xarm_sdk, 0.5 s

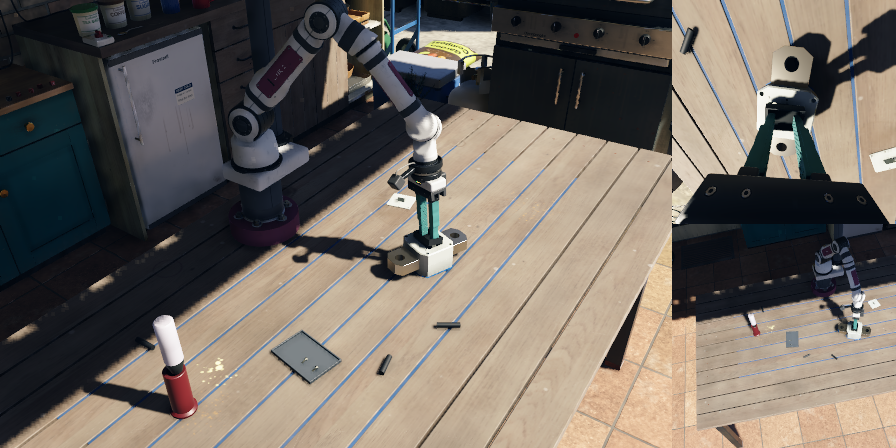R 401 97 80, 10 -2 -99, -92 37 -10, 26. Camera 943 -900 860, -52 65 -56, 80 60 -4
arm.set_servo_cartesian([401.4, 96.8, 79.6, -174.3, 1.2, -111.9])
arm.set_gripper_position(276)

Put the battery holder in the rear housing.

arm.set_servo_cartesian([399.2, 97.3, 77.8, -176.6, 1.6, -112.2])
arm.set_gripper_position(363)
